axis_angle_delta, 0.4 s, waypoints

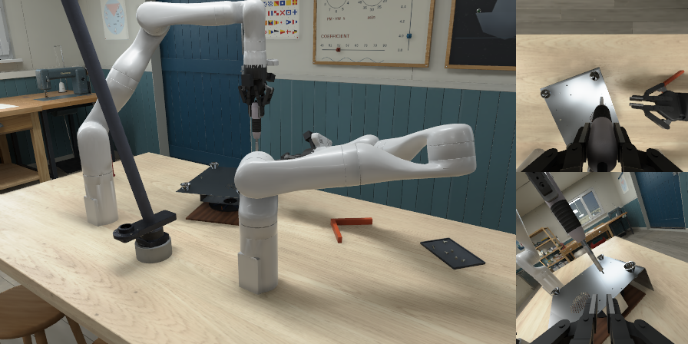R 438 -141 181, 2 97 -26, 87 -15 -48, 12. L 449 -30 348, 0 0 -100, 0 -100 0, 31. Camera -679 -907 599, 75 58 -31, 61 -79 -2

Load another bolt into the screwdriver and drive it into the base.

right position: 0.8 -7.7 -1.6; rotation: -0.31 0.89 -0.32 33.7
left position: 0.1 0.1 -2.5; rotation: -0.98 -0.17 0.08 0.4; gripper: 2.1
